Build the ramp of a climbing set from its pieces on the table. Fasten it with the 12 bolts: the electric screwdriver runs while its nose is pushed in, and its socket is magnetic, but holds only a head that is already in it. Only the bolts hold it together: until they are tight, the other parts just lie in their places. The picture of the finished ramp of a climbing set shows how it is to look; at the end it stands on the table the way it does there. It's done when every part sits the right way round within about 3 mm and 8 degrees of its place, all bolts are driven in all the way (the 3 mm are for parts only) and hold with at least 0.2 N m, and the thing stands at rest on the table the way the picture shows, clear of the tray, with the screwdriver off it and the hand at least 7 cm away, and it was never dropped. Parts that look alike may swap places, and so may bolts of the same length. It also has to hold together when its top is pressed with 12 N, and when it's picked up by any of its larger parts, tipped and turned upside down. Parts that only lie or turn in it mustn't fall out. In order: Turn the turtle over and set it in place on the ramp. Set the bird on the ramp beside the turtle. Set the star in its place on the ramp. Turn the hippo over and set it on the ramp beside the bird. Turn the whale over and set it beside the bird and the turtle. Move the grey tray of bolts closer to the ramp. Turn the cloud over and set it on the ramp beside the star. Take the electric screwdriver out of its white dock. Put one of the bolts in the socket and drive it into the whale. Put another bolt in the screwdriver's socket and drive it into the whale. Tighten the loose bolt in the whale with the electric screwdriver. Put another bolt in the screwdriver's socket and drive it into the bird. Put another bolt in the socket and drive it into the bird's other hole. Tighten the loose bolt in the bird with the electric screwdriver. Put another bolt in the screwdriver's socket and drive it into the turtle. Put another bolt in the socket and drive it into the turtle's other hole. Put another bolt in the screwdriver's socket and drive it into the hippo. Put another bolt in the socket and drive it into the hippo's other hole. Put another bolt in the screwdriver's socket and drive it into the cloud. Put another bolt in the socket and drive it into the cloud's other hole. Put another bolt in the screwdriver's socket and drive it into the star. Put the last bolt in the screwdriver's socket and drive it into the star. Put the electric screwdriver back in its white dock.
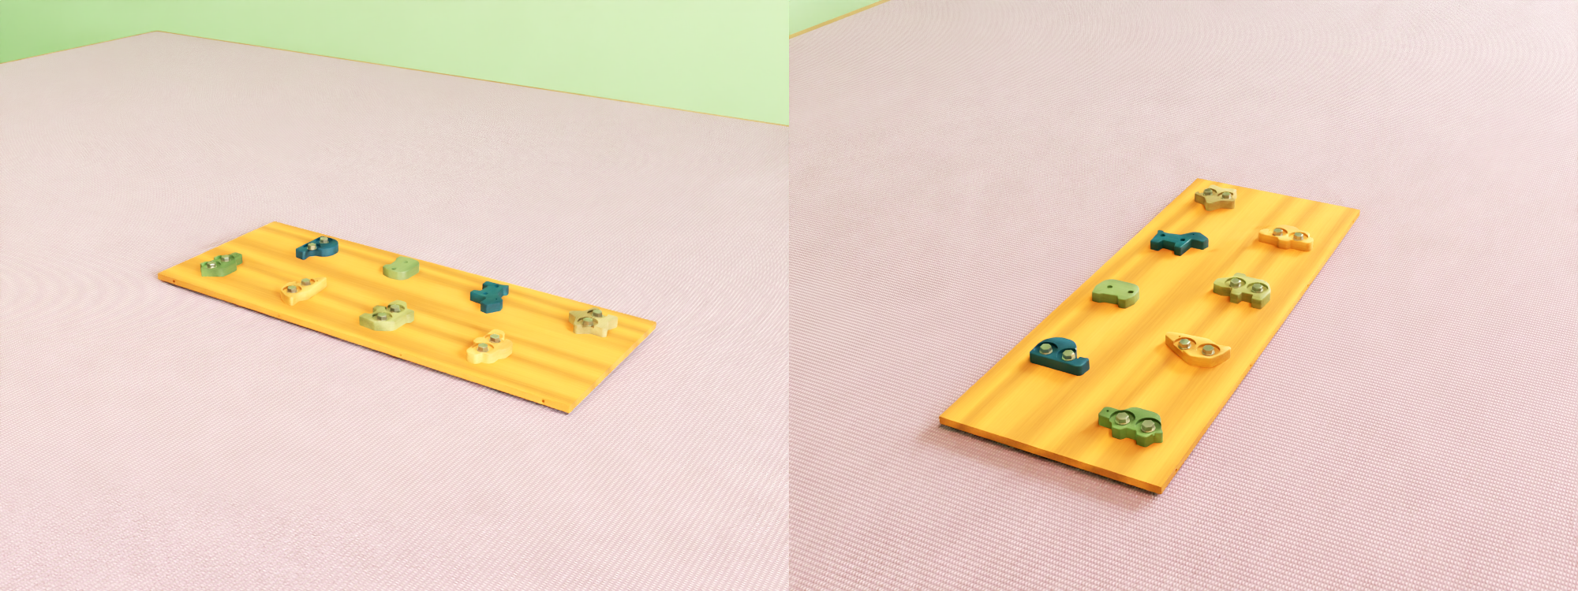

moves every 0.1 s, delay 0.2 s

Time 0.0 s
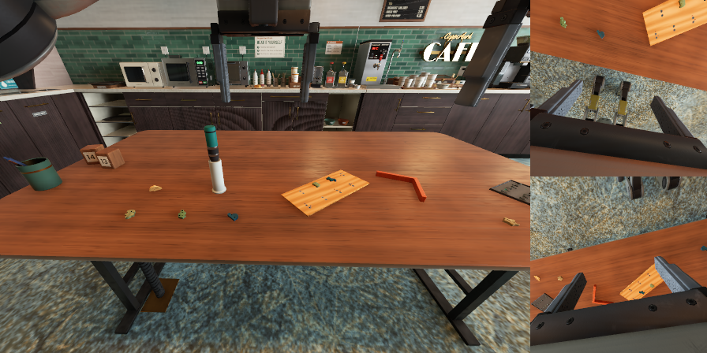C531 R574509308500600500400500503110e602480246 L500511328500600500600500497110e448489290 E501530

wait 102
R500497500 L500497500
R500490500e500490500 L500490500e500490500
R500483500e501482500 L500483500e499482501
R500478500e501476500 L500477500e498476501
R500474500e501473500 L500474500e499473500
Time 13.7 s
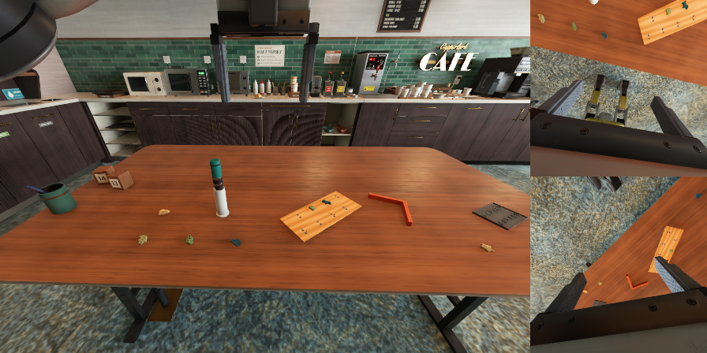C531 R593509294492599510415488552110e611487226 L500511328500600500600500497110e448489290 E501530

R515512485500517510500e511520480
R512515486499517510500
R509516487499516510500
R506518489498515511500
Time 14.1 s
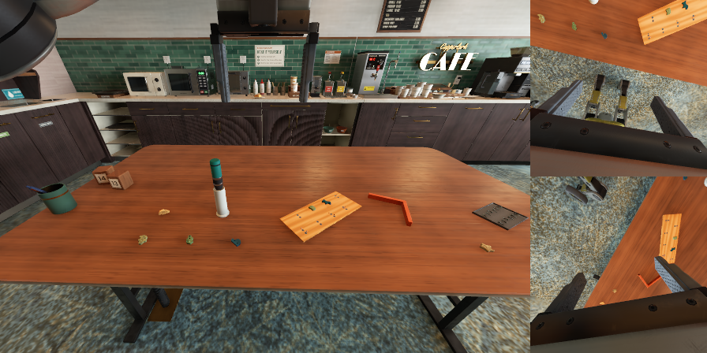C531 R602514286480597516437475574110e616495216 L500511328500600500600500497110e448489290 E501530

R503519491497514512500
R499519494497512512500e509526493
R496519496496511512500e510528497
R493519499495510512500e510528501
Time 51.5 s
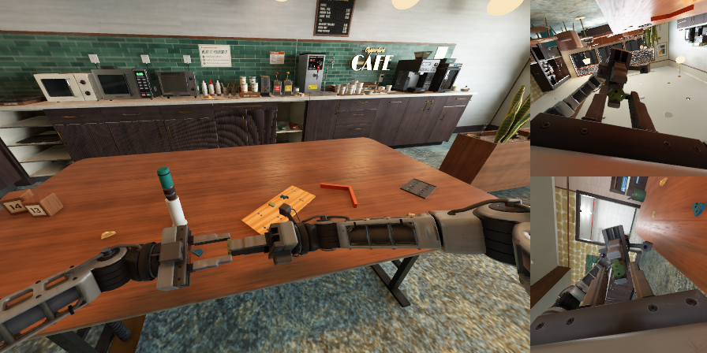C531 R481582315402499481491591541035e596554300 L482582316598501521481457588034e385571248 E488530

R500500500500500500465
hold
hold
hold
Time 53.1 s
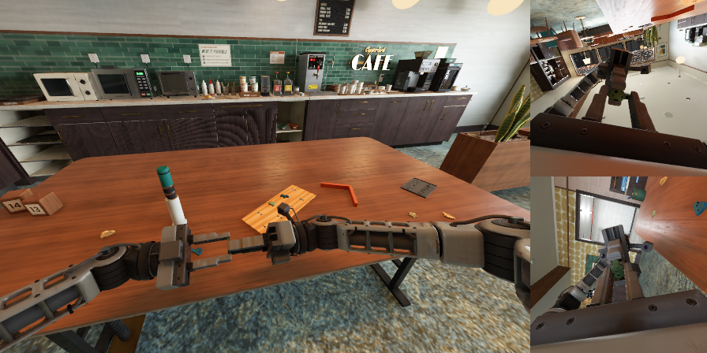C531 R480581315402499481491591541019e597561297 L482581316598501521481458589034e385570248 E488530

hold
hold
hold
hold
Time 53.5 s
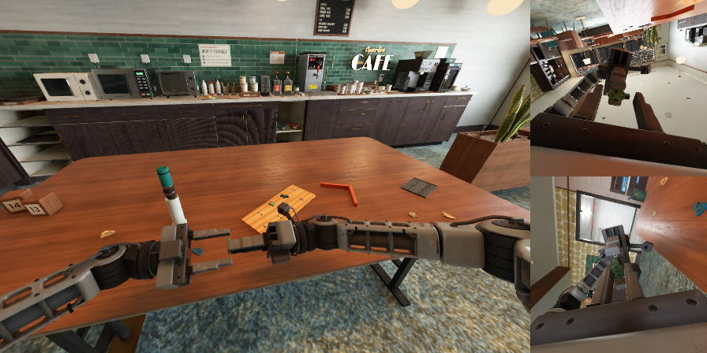C531 R480581315402498481491591541019e597561297 L482581316598501521481458589049e385570248 E488530

hold
L496500499
L488501497
R502500500 L480500495
R505500501 L474500494
R511501505500500499500 L468499492497500505500e485479485
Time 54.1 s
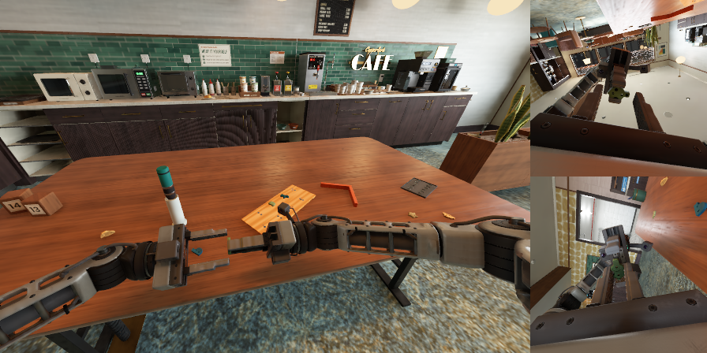C531 R480581315402498481491591541019e597561297 L480581316598501521481458589049e384570246 E488530

R518503511501500497500 L463499490491500515500
R518509518504500488500 L459499487485499523500
R513517526508499475500 L455500485482497528500
R509522533510499467500 L452500483481495530500
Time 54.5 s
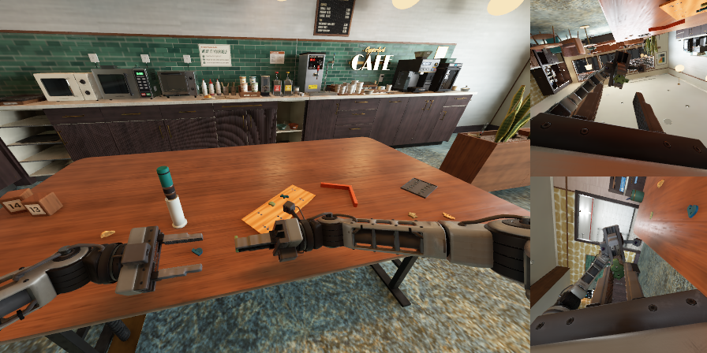C531 R485582318402501481493591542019e600559296 L466581312597512521485461591049e377560239 E488530

R508524536511498464500 L452500483481493531500
R509524538512498463500e463444526 L451498484482492531500
R510523539511498463500 L448497484483491532500e498481491
R511523539511497463500 L446497483484490532500
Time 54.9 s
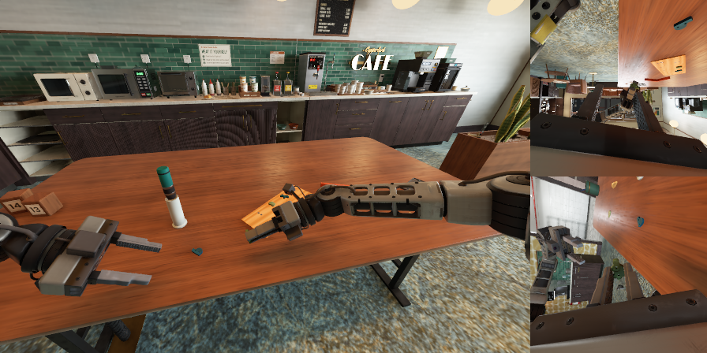C531 R490591331413545482530579554019e595540304 L445580305580558518490483598049e371542230 E488530

R513522539510496463500 L446497483485489532500
R512518538510495463500e440488512 L448494483487488532500
R512518537509495463500e442509510 L451494484489488531500e500492503
R510518531507496468500e448518507 L460495488492491526500
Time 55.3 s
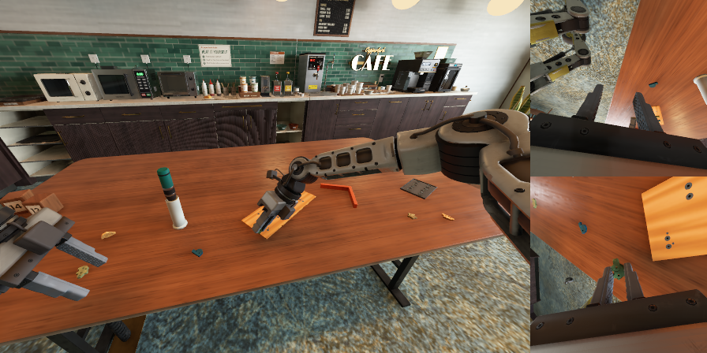C531 R496602348451587490562542566019e572523313 L421580298541591509478500598049e371537226 E488530

R506516521505498478500 L473496492495494518500
R503517511502499488500e475518501 L485498495497497510500
R500517504500499495500 L495499498
R499513500500499499500
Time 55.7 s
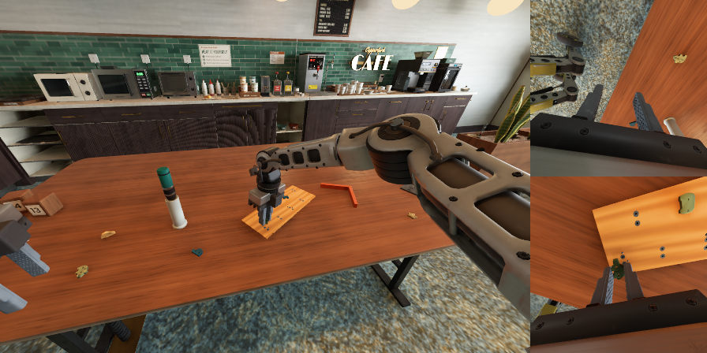C531 R500608362493600498569506572019e550527316 L405577292506600502464500593049e371533227 E488530

hold
hold
R499501499
hold
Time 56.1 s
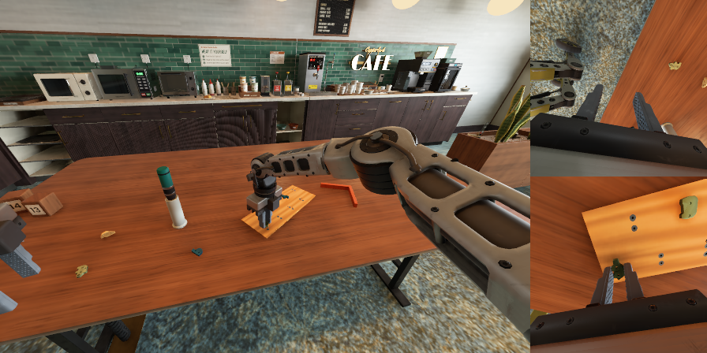C531 R500613364501600500568500573019e547531316 L402577291500600501463500593049e371533227 E488530

hold
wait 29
R501500500
R503503499
R504505498
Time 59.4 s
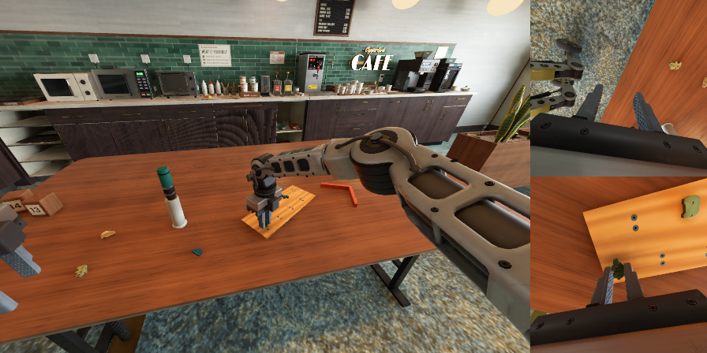C531 R500613363500600500568500573019e547532316 L402577291500600500463500593049e371533227 E488530

R503505499
R501503500
R500503500
hold
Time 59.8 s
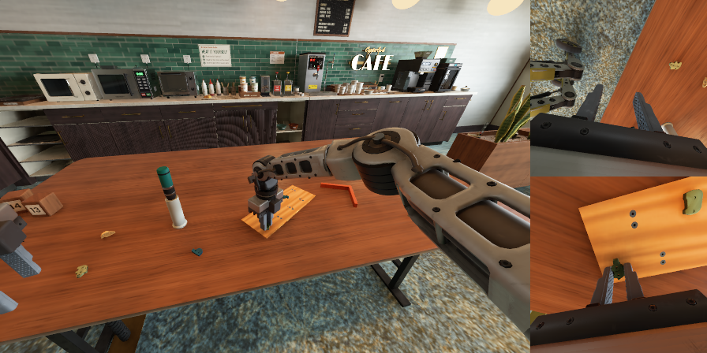C531 R501615363500600499568500573019e548532316 L402577291500600500463500593049e371533227 E488530

R500502500
R500502500
R500502500
R500502500
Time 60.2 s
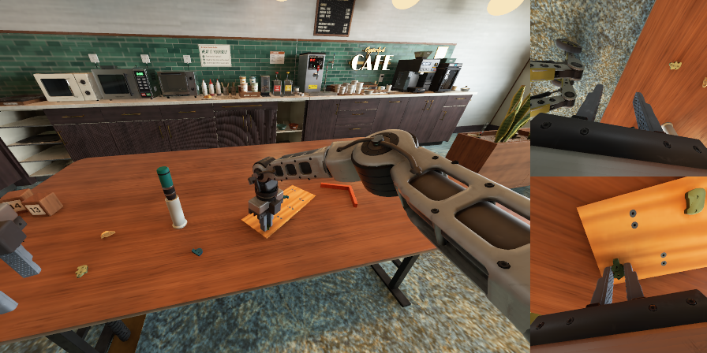C531 R501616363500600499568500573019e548533316 L402577291500600500463500593049e371533227 E488530

hold
R500501500
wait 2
Re507512501
hold
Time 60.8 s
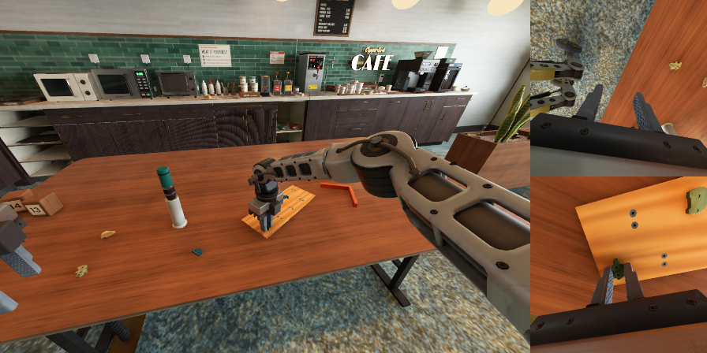C531 R501617363500600500568500573019e548533316 L402577291500600500463500593049e371533227 E488530

hold
hold
hold
hold
hold
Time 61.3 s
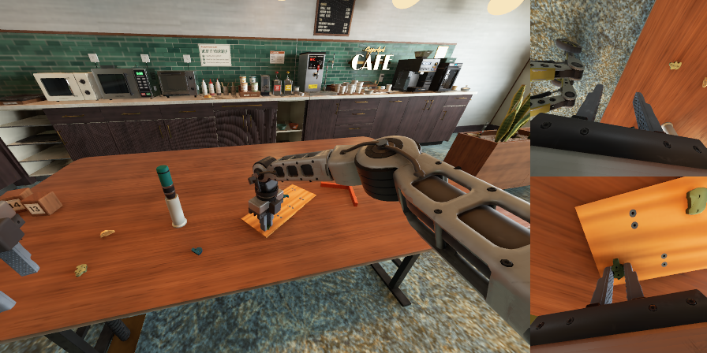C531 R501616363500600500568500573019e550535316 L402576291500600500463500593049e371533227 E488530

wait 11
R500499500
hold
R500499500500500500515
R500500500500500500514
hold
hold
hold
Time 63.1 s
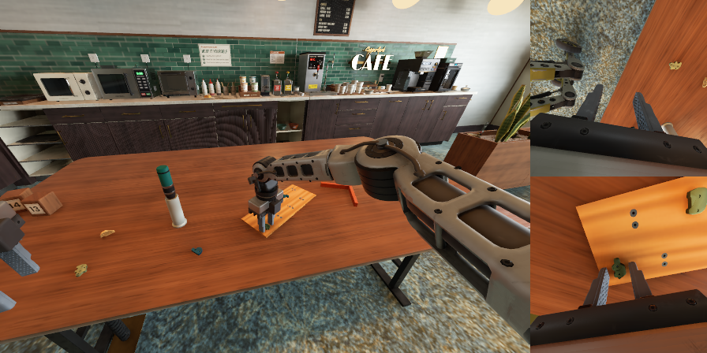C531 R501615363500600499568500573033e550535316 L402576291500600500463500593049e371533227 E488530

hold
hold
hold
hold
Re504507500
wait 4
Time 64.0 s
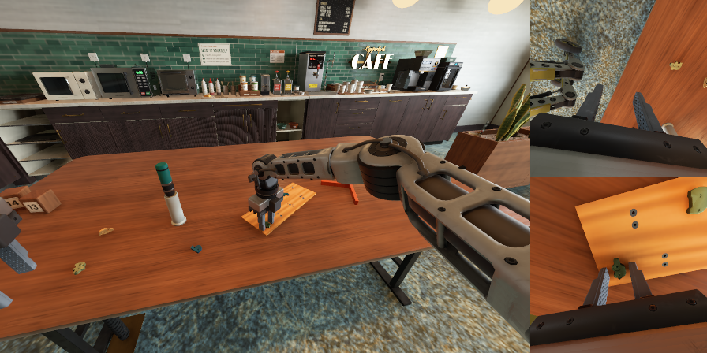C531 R501613363500600499568500573033e551534316 L402573291500600500463500593049e371532228 E488531

hold
hold
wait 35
R500495500
R500489500
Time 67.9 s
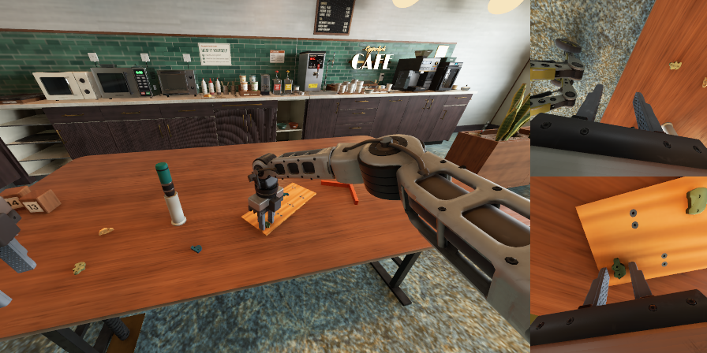C531 R501613363500600499568500573033e551534316 L402573291500600500463500593049e371532228 E488530

R508481494500496500500
R520476486500490500500
R531474481500487500500
R537477478500486500500
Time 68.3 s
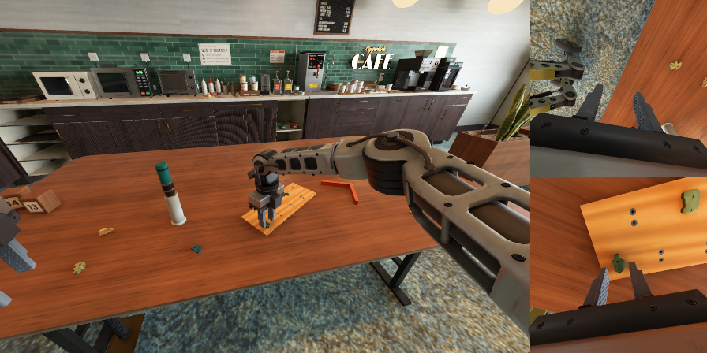C531 R503608362501600499566500575033e554531316 L402573291500600500463500593049e371532228 E488530

R540479477500486500500
R541479476499486500500
R541479476499486500500
R540479476499486500500
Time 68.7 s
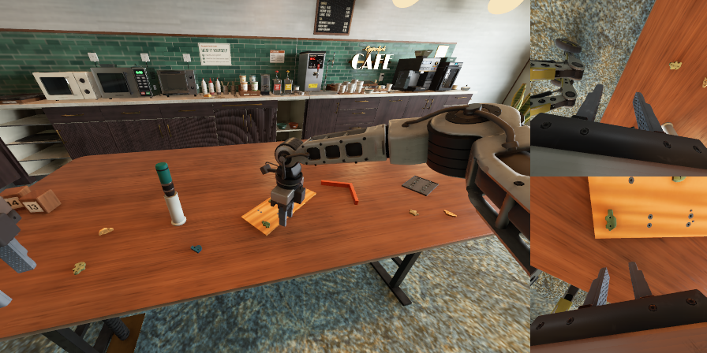C531 R518598353500600501549499587033e574521312 L402573291500600500463500593049e371532228 E488530

R539478476499486500500
R540478476500486499500e539493471
R541478476500486499500
R541478476499486500500
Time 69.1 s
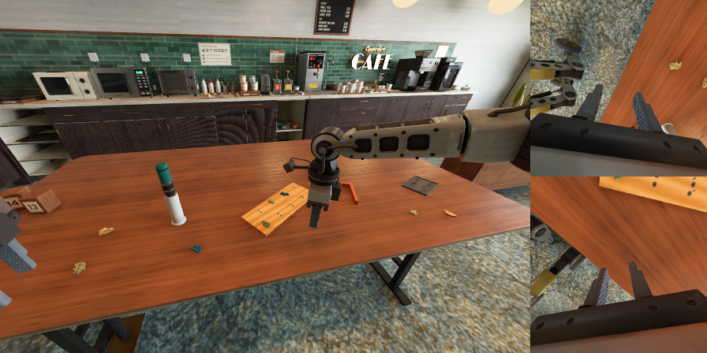C531 R535588342500600500530500595033e594517302 L402573291500600500463500593049e371532228 E488530

R541478477499487500500
R540479477499487499500
R532484481499489499500
R521490488499493500500
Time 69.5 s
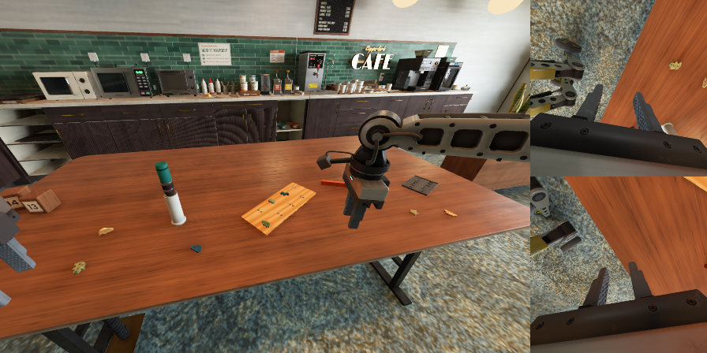C531 R553578331499600501509499600033e610518287 L402573291500600500463500593049e371532228 E488530

R512495494499496499500
hold
hold
hold
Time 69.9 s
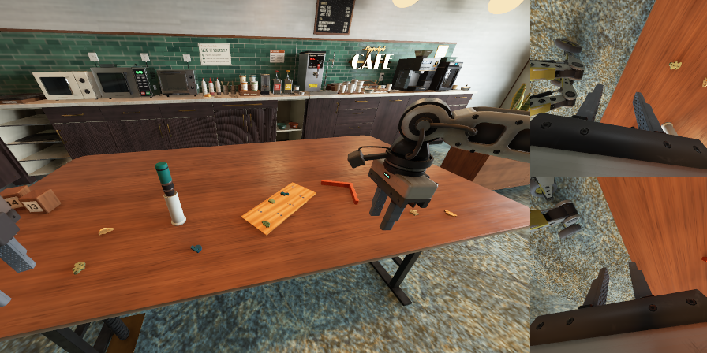C531 R563573325500600501497499600033e618522278 L402573291500600500463500593049e371532228 E488530

hold
hold
hold
R502500499 L501500501 B500500494
R506500497500502500500 L504500505500501500500 B500500484
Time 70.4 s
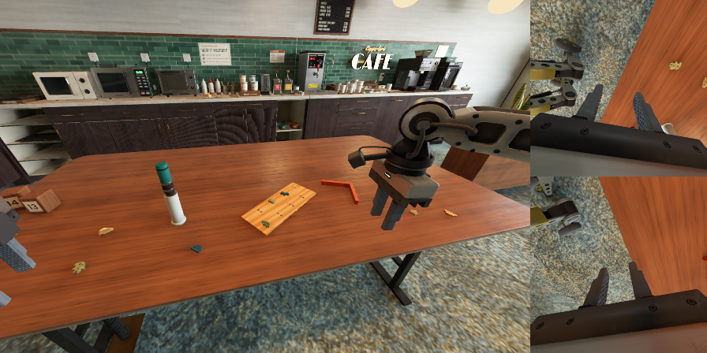C531 R564573325500600500497500600033e618522278 L402573291500600500463500593049e371532228 E488530

R511500494500503501500 L508500510500503500500 B500500473
R515500491500504500500 L511500514500504501500 B500500463
R516500490500504500500 L512499515500504501500 B500500454
R515500490500504500500 L512500514500504500500 B500500446
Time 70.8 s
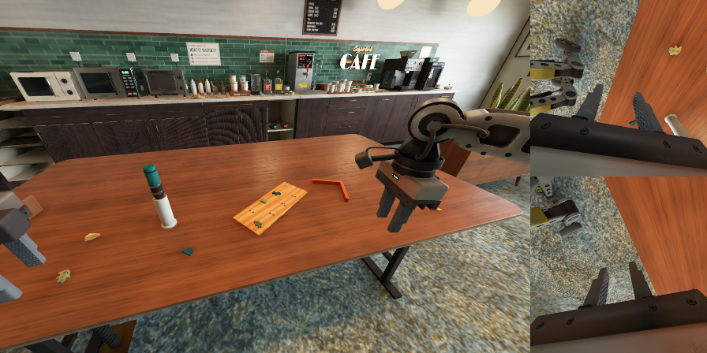C531 R567573323500600500500500600033e618524277 L405573294500600500465500594049e371532229 E488530

R514500490500504500500 L511500513500504500500 B500500438
R513500491500504500500 L510500512500504500500 B500500432
R512500492500503500500 L509500510500504500500 B500500427
R509500493500503499500 L507500508 B500500424
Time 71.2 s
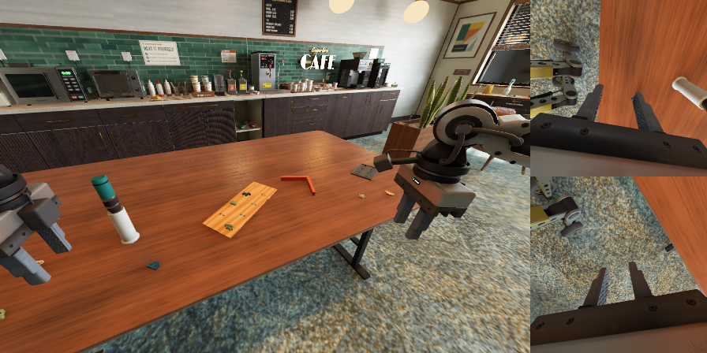C531 R573573319500600501506499600033e622529272 L410573301500600500471500596049e373532235 E488530

R506500495 L505500505501502500500 B500500423
R503500498499501500500 L503500503 B500500424
B500500425
R499500501 L499500499 B500500428
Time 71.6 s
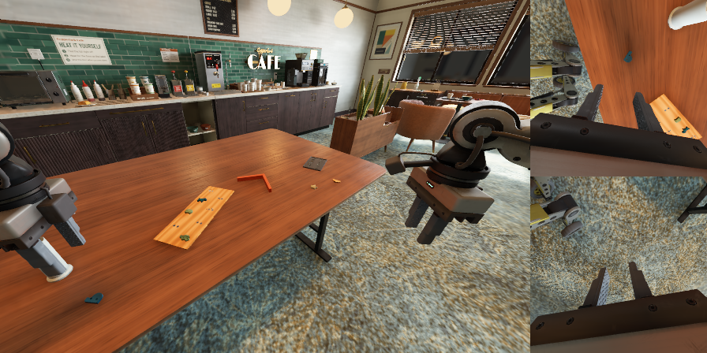C531 R577573316500600501510499599033e623533268 L413573304500600500475500597049e374531240 E488530

R497500502500499500500 L497500497500499500500 B500500434
R494500504500498500500 L495500494500498500500 B500500440
R491500506500497500500 L493500492500497500500 B500500447
R490500507500497499500 L492500491500497500500 B500500456
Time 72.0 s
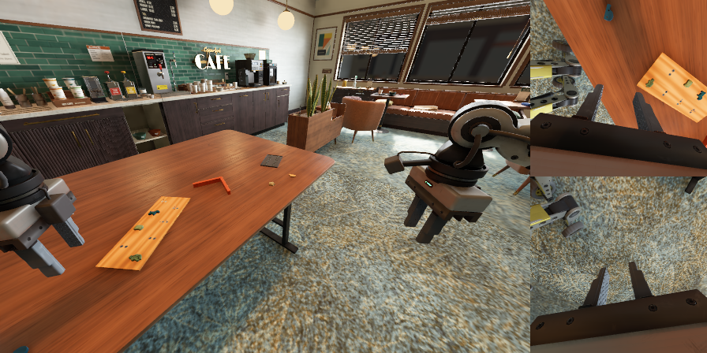C531 R577573317500600500510500600033e624532265 L412573303500600500475500597049e374531243 E488530

R488500509500497500500 L490500489500497500500 B500500466
R485500510500496500500 L488500487500496500500 B500500476
R484500510500495500500 L488500485500495500500 B500500487
R483500510500495500500e491485515 L488500485500495500500 B502500496
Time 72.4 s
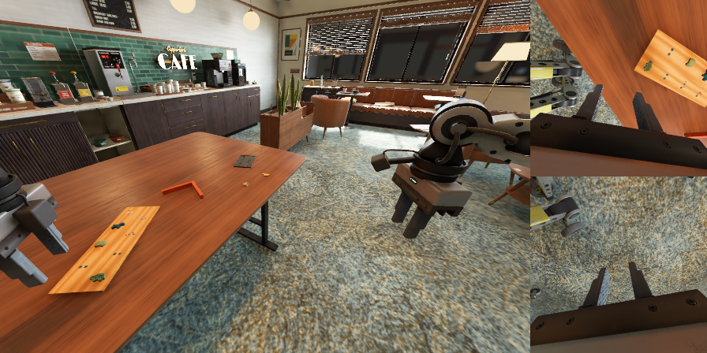C531 R571573321500600500505500600033e622529271 L408573299500600501470499595049e373532237 E488530

R485499509501496500500 L489500486500496500500 B510500500
R489500507 L492501490 B521500501
R494501505499499500500 L496501496499499500500 B532500500
R498501503 B543500499
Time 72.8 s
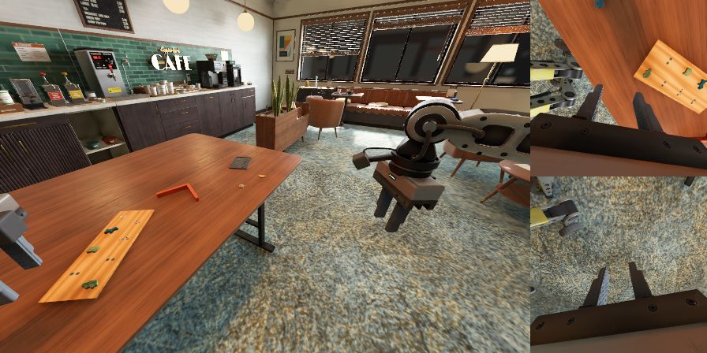C531 R565573325500600501498499600033e619523275 L403573292500600501463499593049e371533229 E488530

B551500499
L500501501 B557500500
B561500500
B563500500
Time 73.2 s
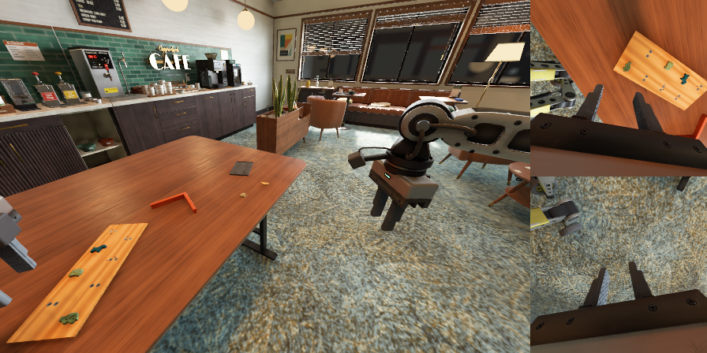C531 R564573326500600500497500600033e618522278 L402573292500600500463499593049e371533228 E488530

B563500499
B561500499
B557500500
B550500500
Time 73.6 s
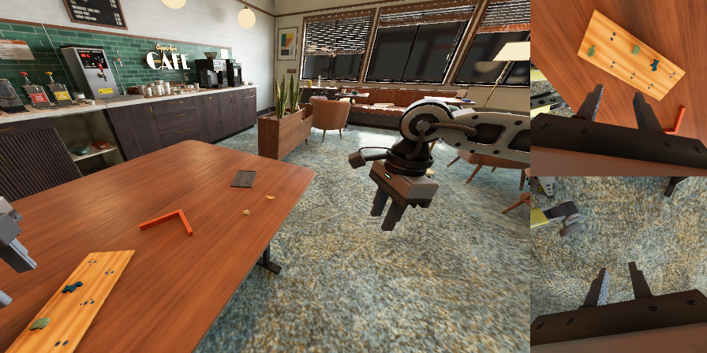C531 R564573325500600500497500600033e618522274 L403573291500600500463500593049e372533225 E488530

B542500500
R500499499 B532500500
B522500500
B510500500
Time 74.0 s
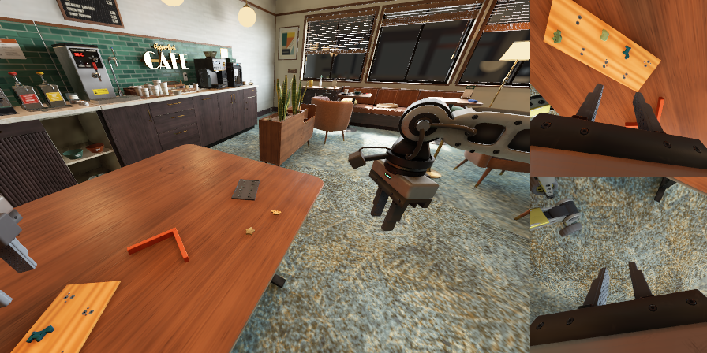C531 R564573325500600500497500600033e618522276 L403573291500600500463500593049e371533226 E488530

L499499499 B502500504
R496499501501499500500 L497499495501498500500 B499500513
R489500506501497500500 L493500490500497500500 B499500526
R483500510500495500500 L489501485500496499500 B500500539
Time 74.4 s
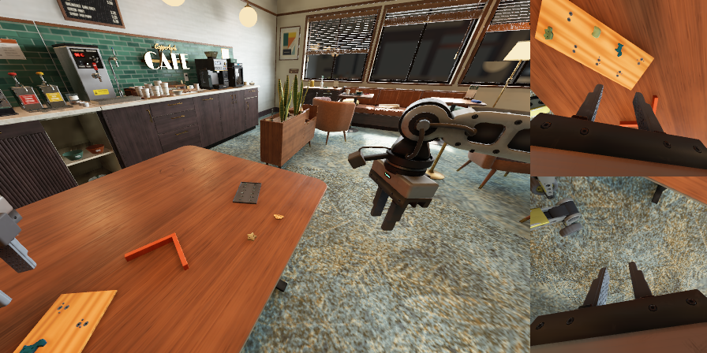C531 R563573326500600500497500600033e618522277 L402573291500600500463500593049e371533229 E488530

R480500510500495500500 L488500482500495499500 B501500550
R481500509500495500500 L489500482500495500500 B501500558
R484500508500496500500 L490500484500496500500 B500500565
R486500506500496500500 L492500486500496500500 B500500570
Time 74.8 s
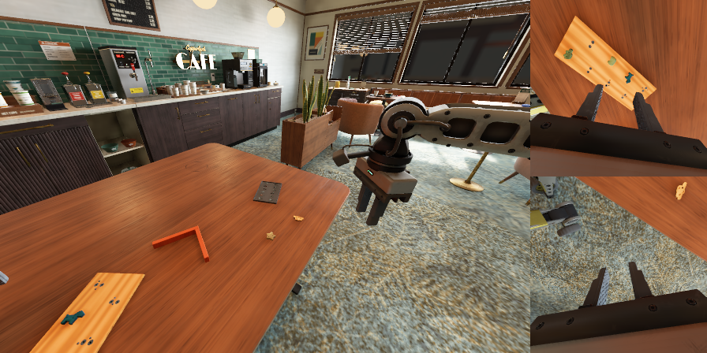C531 R556573330500600500490500600033e615519281 L398573284500600500456500590049e370534223 E488530

R488500504 L494500489500497500500 B500500573
R492500504500498500500 L496500493500498500500 B500500574
R496500502 L498500496 B500500573
R500500500 B500500569
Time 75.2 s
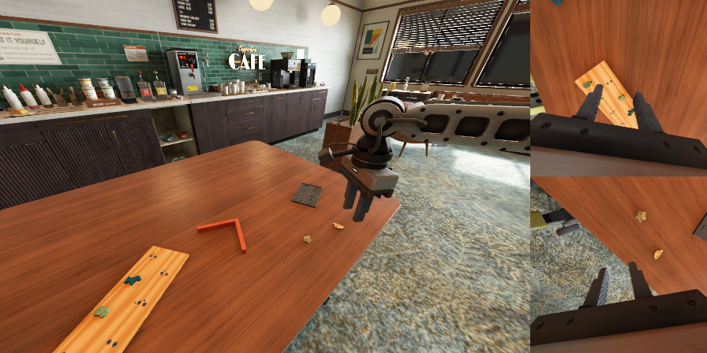C531 R550573332500600500486500599033e610516286 L394573279500600501452499588049e371534216 E488530

R504500499501501500500 L502500503499501501500 B500500564
R508500497501502500500 L504500507499502501500 B500500556
R511500495500503500500 L506500511500503500500 B500500546
R514500493500504500500 L508500514500504500500 B500500535
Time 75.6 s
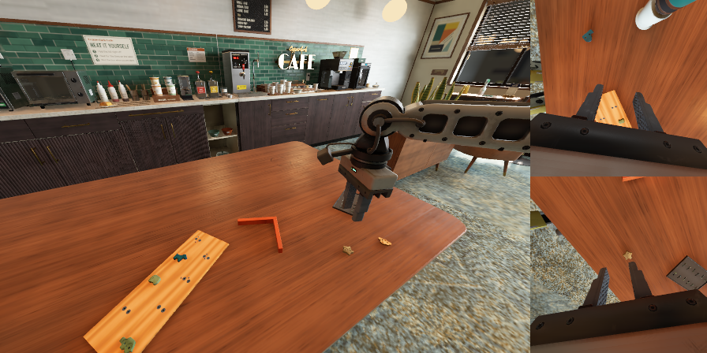C531 R551573332500600500486500599033e610516287 L395573279500600500452500588049e371534215 E488530

R517500492500504501500 L510500516500504500500 B500500524
R519500491500504501500e513506483 L511500517500504500500 B500500512
R520500491500505500500 L512499518500505500500e501496521
R517500491500505500500 L511499516500505500500
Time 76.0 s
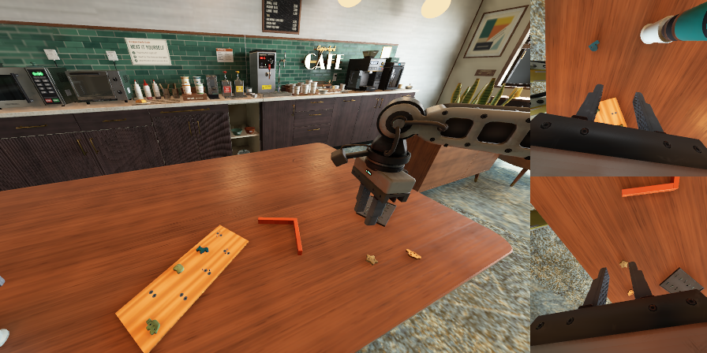C531 R557573329500600500491500600033e613519284 L398573285500600500457500590049e370534220 E488530

R511501494500503500500 L508500510
R505501497 L503501504500501500500
R501499499 L500500502
hold
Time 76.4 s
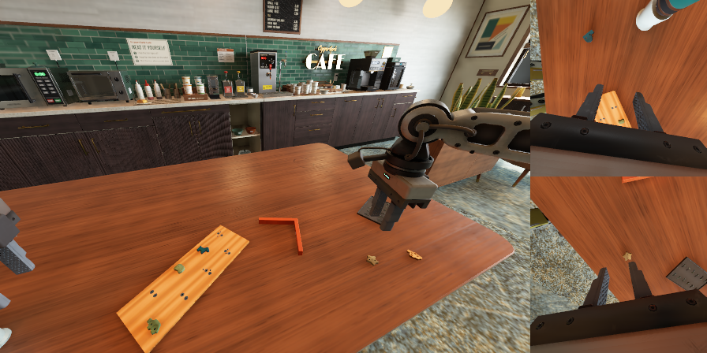C531 R563573326500600501497499600033e617522278 L402574291500600500462500593049e371533228 E488530

R500500500
hold
hold
L500500500
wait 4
E514500
E541500
E575500
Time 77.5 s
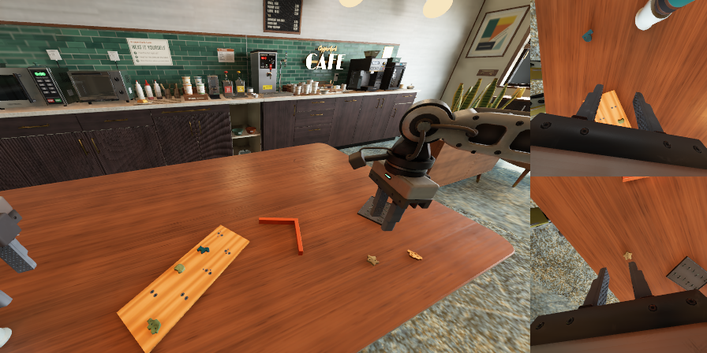C531 R564573326500600500497500600033e618522277 L402573292500600500462500593049e371533228 E488530

E601500
E611500
E602500
E576500
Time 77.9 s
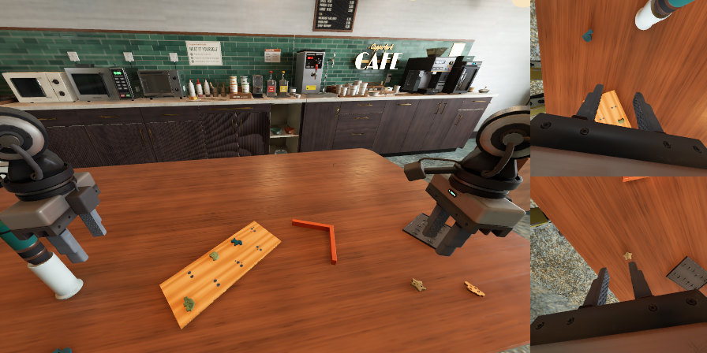C531 R587573306500600500523500597033e626522245 L422573315500600500488500599049e375533262 E503530

hold
hold
hold
hold
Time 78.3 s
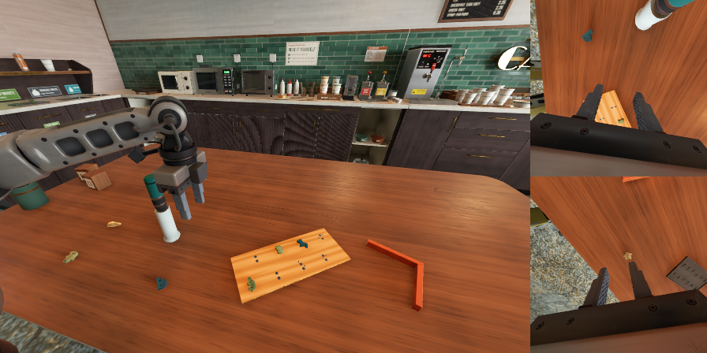C531 R609573269500600500557500582033e624522198 L459573337500600500525500597049e396533305 E524530

hold
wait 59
L500500500500500500488
L496501498
L490503496500498500500
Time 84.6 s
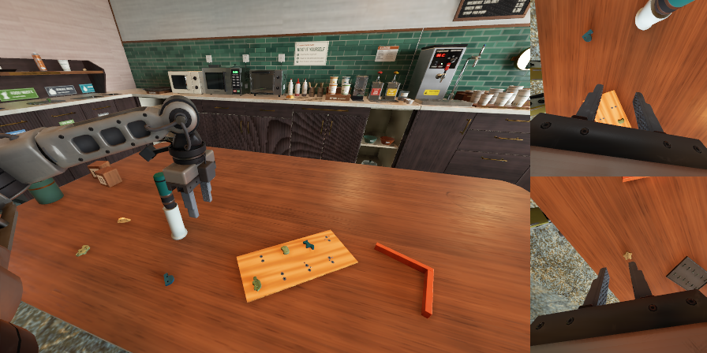C531 R610573266500600500558500581033e623522195 L461573338500600500527500596049e398533307 E526530

L478506492500496500500
L466508487500495500500
L457509485500493500500
L453509486500493500500
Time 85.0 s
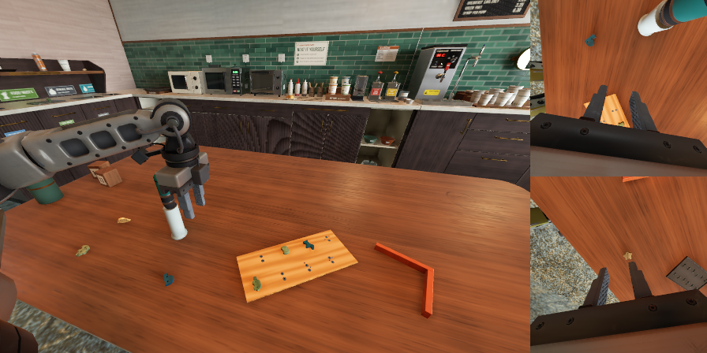C531 R610573266500600500558500581033e623522195 L456575336500600500524500597037e394534302 E526530

L452511489500493500500
L452513494500492500500
L452514500500492500500
L452515505500492501500e492503472
